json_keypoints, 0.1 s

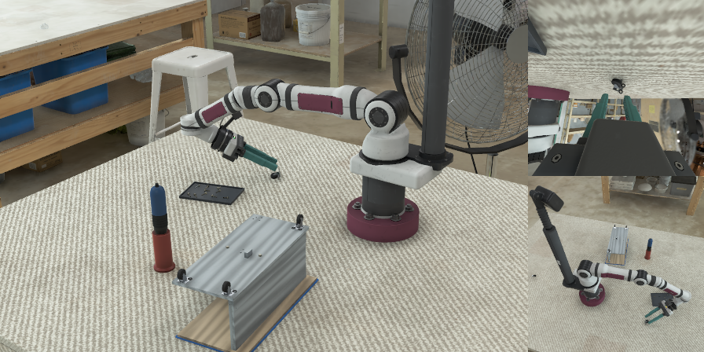R -76 -388 42, -54 68 -50, -78 -62 0, 28. Camera 1475 824 887, -71 -57 -41, -61 79 -3
{"arm": {"points": [-11.1, -469.8, 101.8, -57.0, -373.4, 41.8, -94.9, -403.6, 42.0]}}

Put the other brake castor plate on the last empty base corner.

{"arm": {"points": [-10.7, -468.8, 85.6, -56.6, -372.6, 25.5, -94.5, -402.7, 25.7]}}
